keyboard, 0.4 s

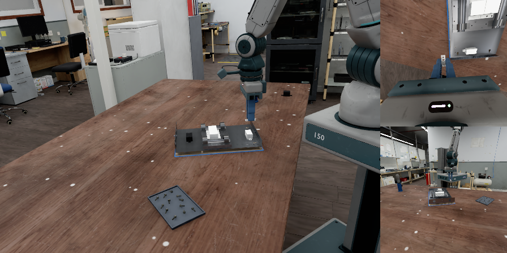R 168 353 859, 0 100 0, -1 0 100, 10. Base. Camera 497, -3 40 92, 100 7 0

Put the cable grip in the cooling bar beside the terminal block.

> d8 f65 w39 x2
